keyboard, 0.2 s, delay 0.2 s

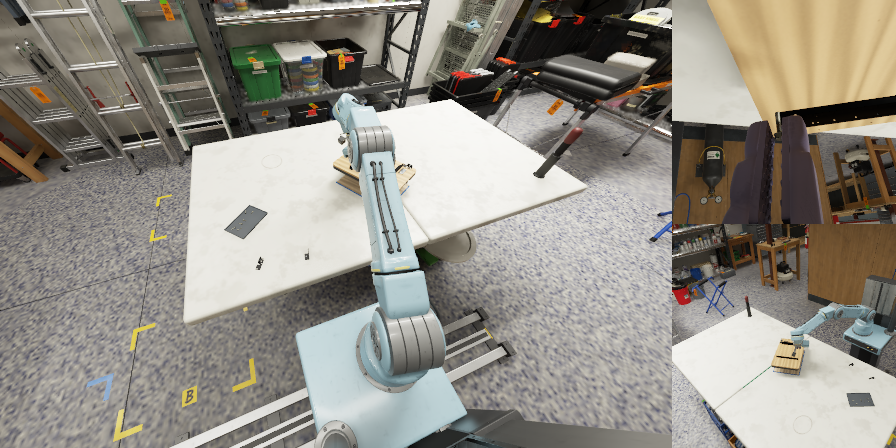R 108 534 744, 37 90 -23, 56 -2 83, 7. Base. Camera 696, 0 78 62, 100 0 0

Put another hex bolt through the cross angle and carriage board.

B 0 -47 0.0
